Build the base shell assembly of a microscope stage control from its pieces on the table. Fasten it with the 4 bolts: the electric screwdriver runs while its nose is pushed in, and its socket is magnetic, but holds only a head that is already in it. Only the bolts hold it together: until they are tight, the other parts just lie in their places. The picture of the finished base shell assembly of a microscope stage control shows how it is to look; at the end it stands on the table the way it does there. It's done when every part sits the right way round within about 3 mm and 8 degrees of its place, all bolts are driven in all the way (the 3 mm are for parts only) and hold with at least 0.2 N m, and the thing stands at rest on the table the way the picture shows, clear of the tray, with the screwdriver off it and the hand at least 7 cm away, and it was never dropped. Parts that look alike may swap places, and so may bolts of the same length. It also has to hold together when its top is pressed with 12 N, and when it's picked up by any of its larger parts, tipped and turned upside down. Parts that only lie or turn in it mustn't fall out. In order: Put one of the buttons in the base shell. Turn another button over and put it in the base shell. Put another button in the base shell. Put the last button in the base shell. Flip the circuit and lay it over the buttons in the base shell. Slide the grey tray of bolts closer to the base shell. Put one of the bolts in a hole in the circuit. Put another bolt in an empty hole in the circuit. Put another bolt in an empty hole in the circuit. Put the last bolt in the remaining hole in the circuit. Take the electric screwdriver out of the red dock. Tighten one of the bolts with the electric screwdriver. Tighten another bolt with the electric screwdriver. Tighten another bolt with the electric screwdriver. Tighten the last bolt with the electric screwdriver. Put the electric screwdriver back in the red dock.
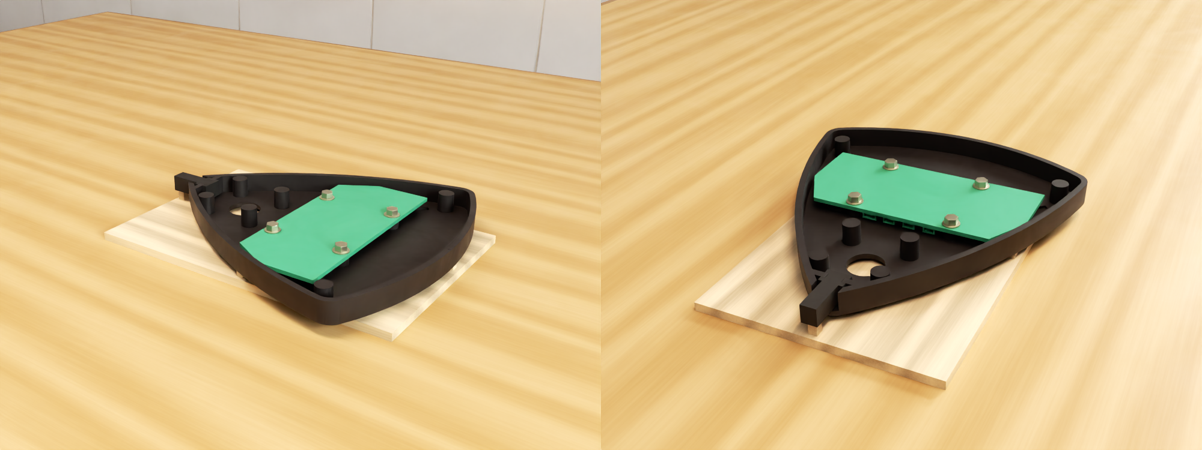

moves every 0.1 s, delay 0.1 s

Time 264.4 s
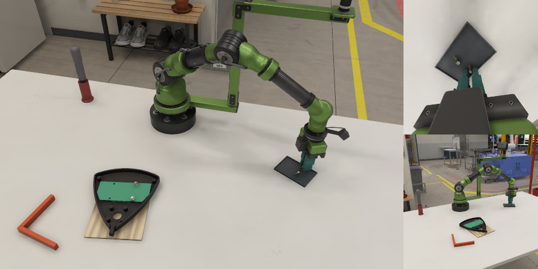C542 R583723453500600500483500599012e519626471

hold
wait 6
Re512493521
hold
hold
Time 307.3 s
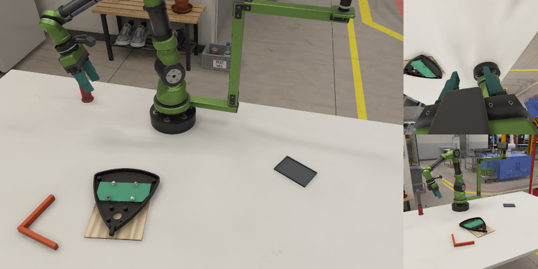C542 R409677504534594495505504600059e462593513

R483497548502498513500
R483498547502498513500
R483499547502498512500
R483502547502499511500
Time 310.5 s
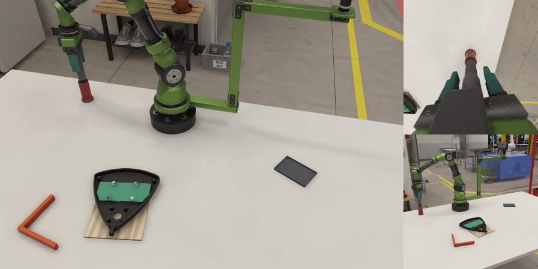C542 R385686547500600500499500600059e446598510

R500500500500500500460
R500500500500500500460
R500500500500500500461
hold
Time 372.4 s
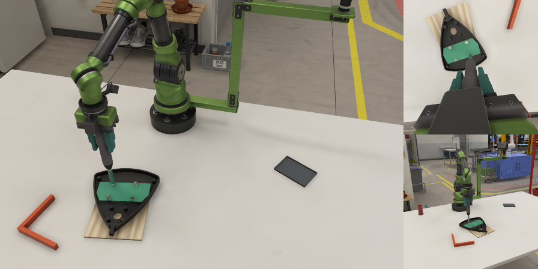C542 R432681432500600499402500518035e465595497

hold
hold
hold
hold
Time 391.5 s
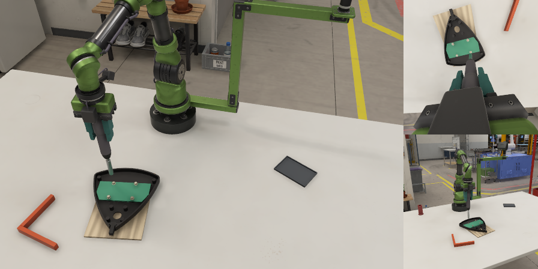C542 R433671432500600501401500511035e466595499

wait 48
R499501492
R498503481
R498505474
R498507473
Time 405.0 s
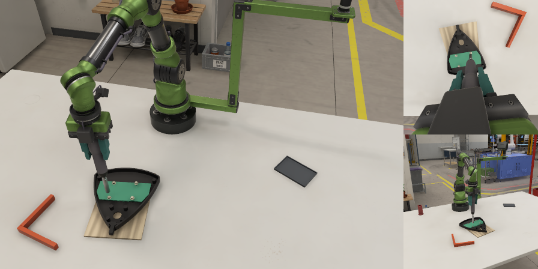C542 R432672418500600501400500504035e462598487

R500499500
hold
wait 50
R502500500
R513502499499500500500
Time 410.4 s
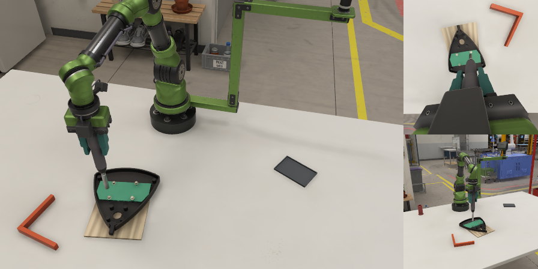C542 R432670418500600501400500504035e462598488

R524503499
R530505499
R531508498499500500500
R524511499
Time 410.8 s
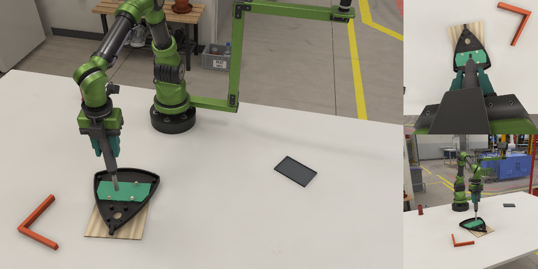C542 R441672418500600500400500504035e465597490

R515512500
R508510500
R502507500
R500505500
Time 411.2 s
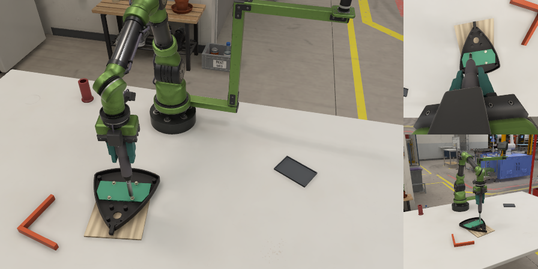C542 R449678417499600500400500504035e467597490

R499503500
R500503500
R500503500
R500504500
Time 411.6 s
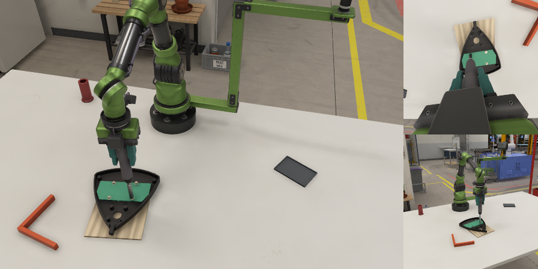C542 R449680417500600500400500504035e467597489

R500505500
R500506501
R500507501
R501507501
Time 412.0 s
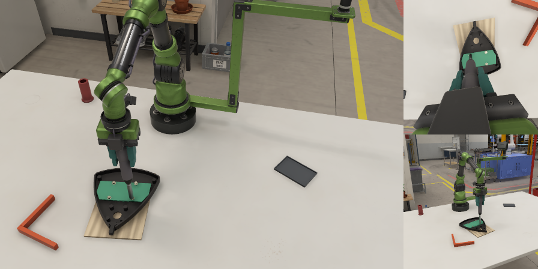C542 R449681417499600500400499504035e467597489

R502507500
hold
hold
hold
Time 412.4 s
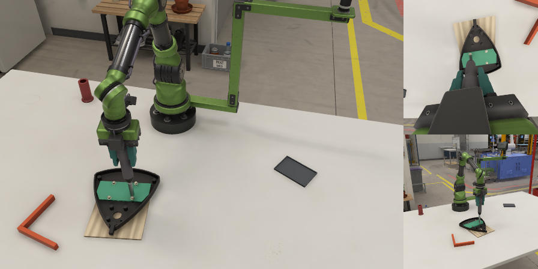C542 R449681418501600501400500504035e466598488

R499507502
hold
hold
R500500502
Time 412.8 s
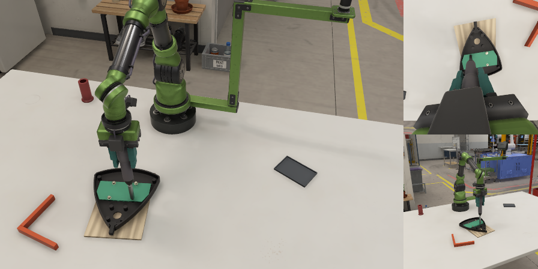C542 R449682417500600498400500504035e466597489

R500493502502500500500
R499491502503500500500
R499494500
R499499499
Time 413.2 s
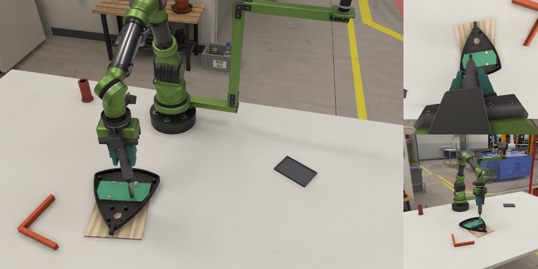C542 R449679417500600499400500504035e467597490

R500501500
R500502500
R500502500
R500503501
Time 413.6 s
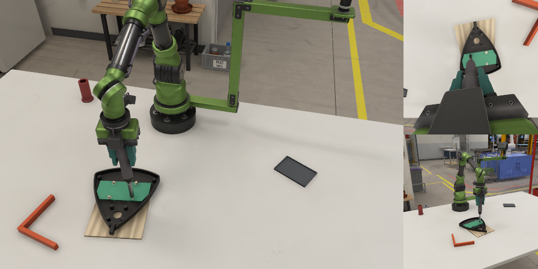C542 R449680417500600501400500504035e466598489

R500503501
R500503501
R500503502
R500504502
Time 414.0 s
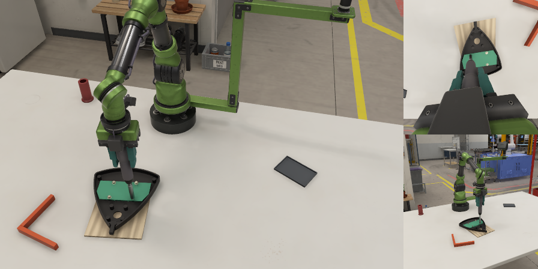C542 R449681417500600500400500504035e466598488

R500505502
R500505502
hold
hold
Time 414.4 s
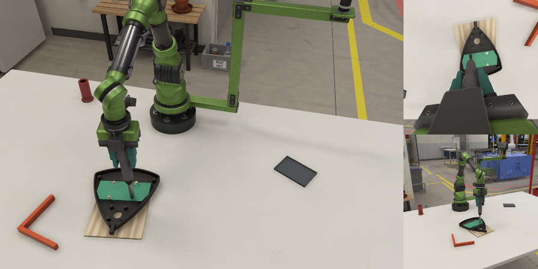C542 R449682417500600500400500504035e466598489

hold
hold
hold
R500504502
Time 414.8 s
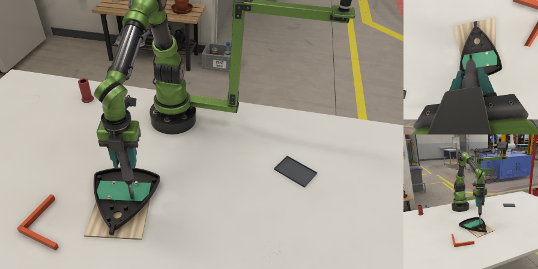C542 R449682417500600500400500504035e466598489

R500507502
R500509502
R500510502
R500512502
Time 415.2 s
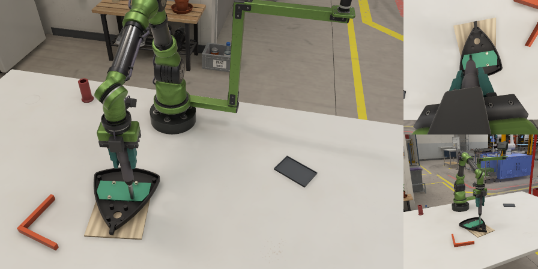C542 R449682417500600500400500504035e466598488

R500512502
R500513502
R500514502
hold
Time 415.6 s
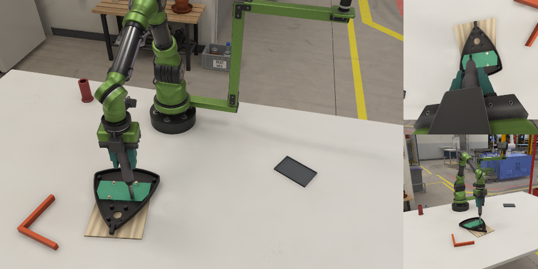C542 R449682417500600500400500504035e466598488

hold
hold
hold
R500514502
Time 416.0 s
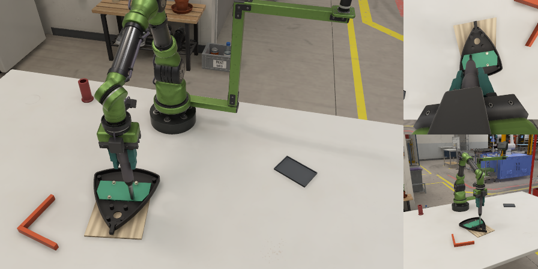C542 R449683417500600500400500504035e466598488

hold
hold
hold
hold
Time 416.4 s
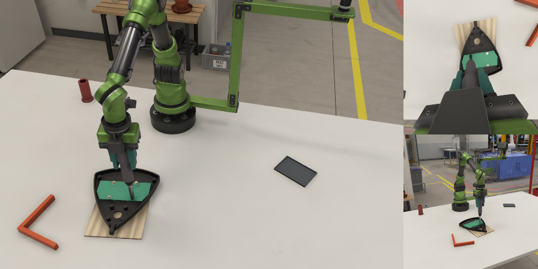C542 R449683417500600500400500504035e466598488

R500514503
hold
hold
hold
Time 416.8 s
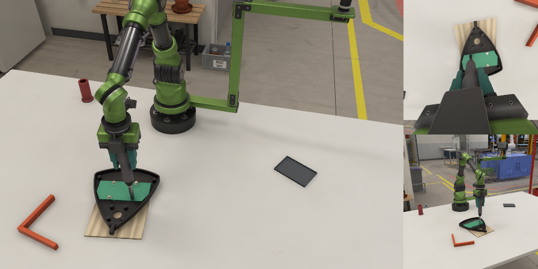C542 R449683417500600500400500504035e466598488

hold
hold
R500514502
hold
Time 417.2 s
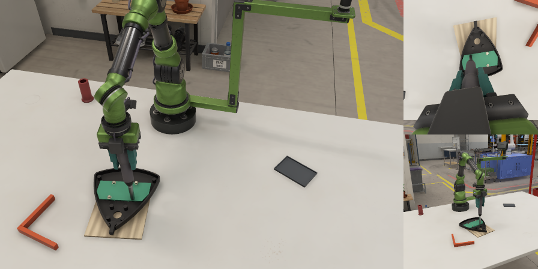C542 R449683417500600500400500504035e466598488

hold
hold
R500513502
hold
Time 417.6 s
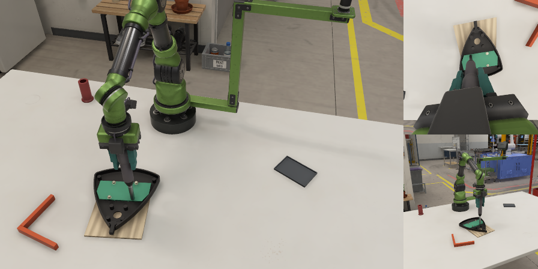C542 R449683417500600500400500504035e466598488

R500513502501500500500
R500514503
hold
R500514502501499500500
R500514502501496500500
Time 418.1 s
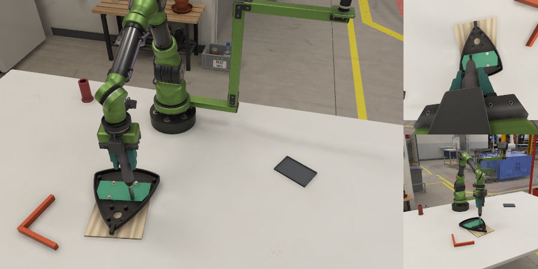C542 R449683417500600500400500504035e466598488

R500514502501493500500
hold
hold
R500513502
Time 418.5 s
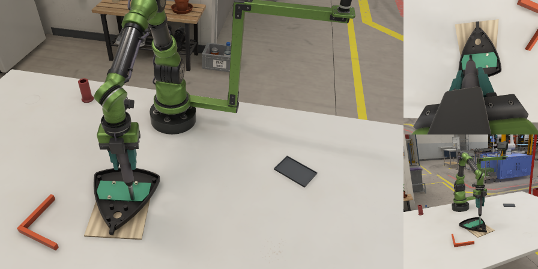C542 R449683417500600500400500497035e466598488

hold
hold
hold
hold
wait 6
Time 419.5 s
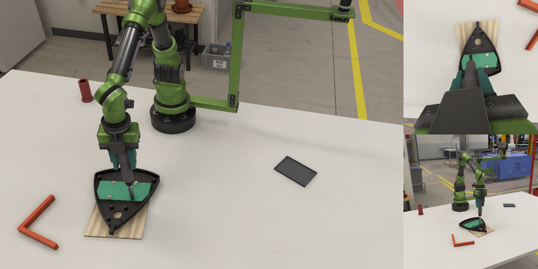C542 R449683417501600500400500497035e466598488

hold
hold
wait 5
R499497502
R498469501
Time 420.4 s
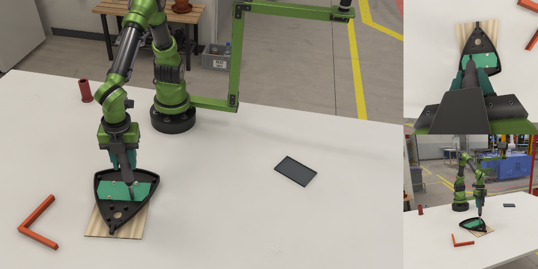C542 R449683417501600500400501497035e466598488

R497458501
R499474500
R500493500
hold
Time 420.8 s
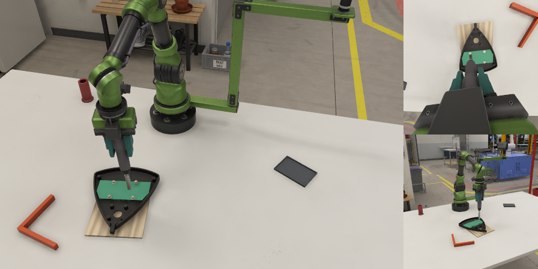C542 R448672418500600501400500497035e467597491

hold
hold
hold
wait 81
R501500507
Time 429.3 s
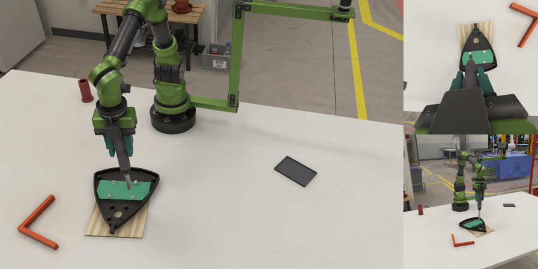C542 R448672418500600501400500497035e467597491

R502501518499500500500
R502503525
R502506528499500500500
R503509524499500500500
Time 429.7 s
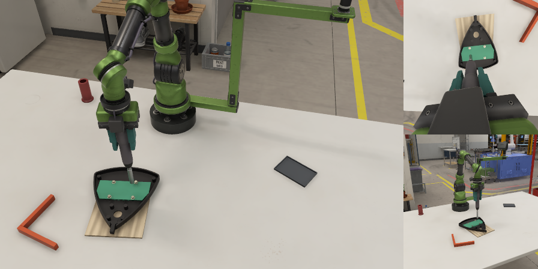C542 R449673426500600499400500497035e468595497

R502511517
R501510509
R500507503
R500504500
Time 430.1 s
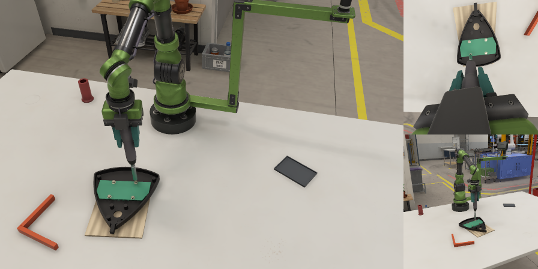C542 R450678432500600499400500497035e469593504

hold
hold
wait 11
R500500500
R500501500
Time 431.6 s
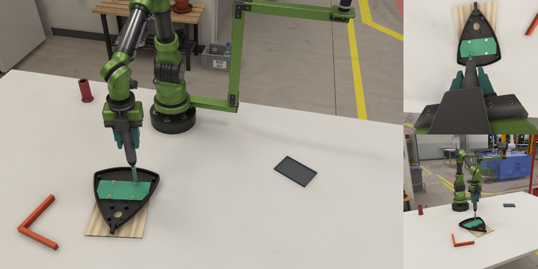C542 R450679432500600499400500497035e469594503

R500502500
R500502500
R500502500
R500501500
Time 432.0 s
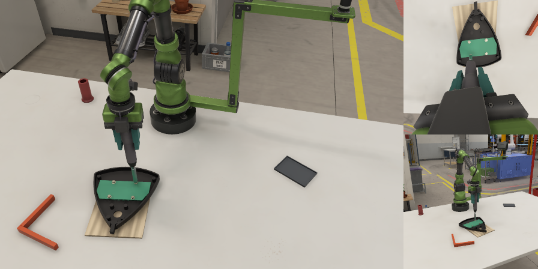C542 R450680432500600499400500497035e469594503

R500501500
R500501501
hold
hold
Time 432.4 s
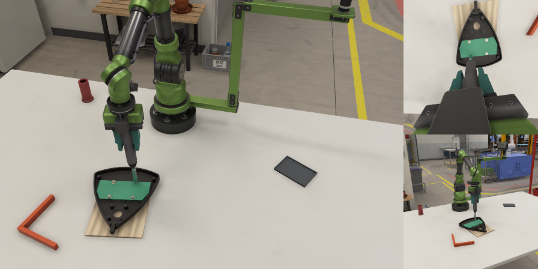C542 R450681432500600499400500497035e469594502

R500501500
R500502500
R500503500
R500504500
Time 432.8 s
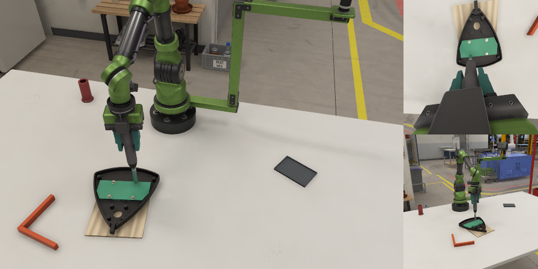C542 R450681432500600499400500497035e469594502

R500504500
R500504500
R500504501
hold
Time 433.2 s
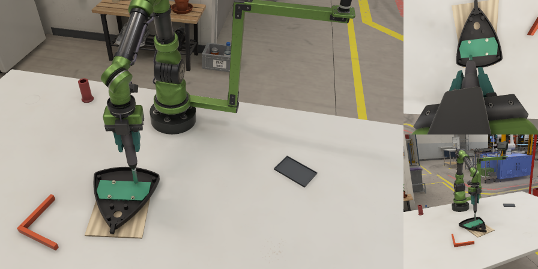C542 R450682432500600499400500497035e469594502

hold
hold
hold
hold
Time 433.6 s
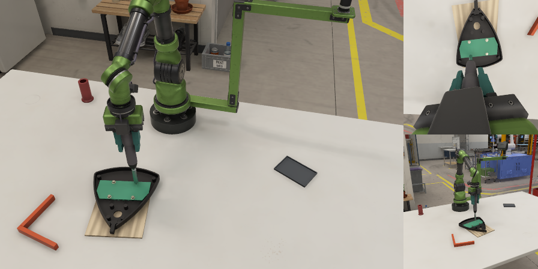C542 R450682432500600499400500497035e469594502

R500506500
R500509500
R500509500
R500510501
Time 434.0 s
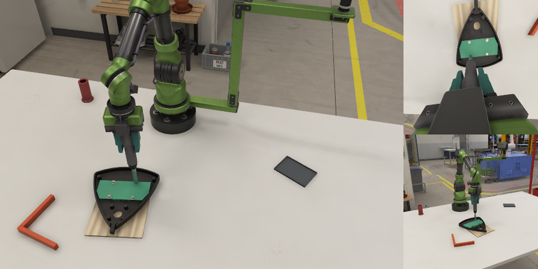C542 R450682432500600499400500497035e469594501

R500511501
hold
R500511501
hold
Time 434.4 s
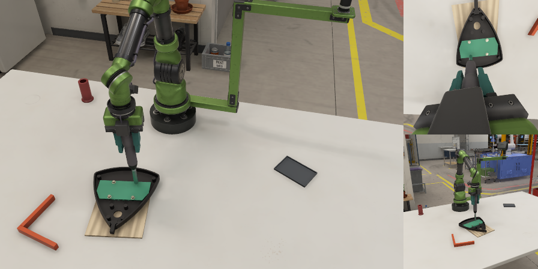C542 R450683432500600499400500497035e469594501

R500511501
R500512501
hold
hold
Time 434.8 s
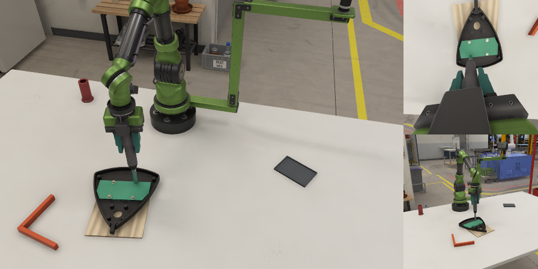C542 R450683432500600499400500497034e469594501

hold
hold
hold
R500512501
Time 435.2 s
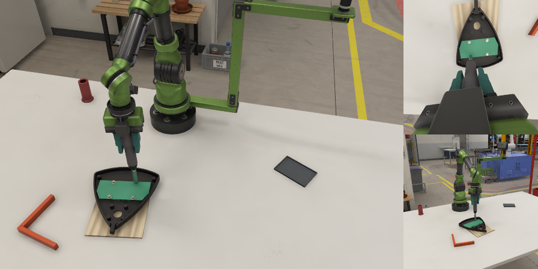C542 R450683432500600499400500497034e469594501

hold
hold
hold
R500512501
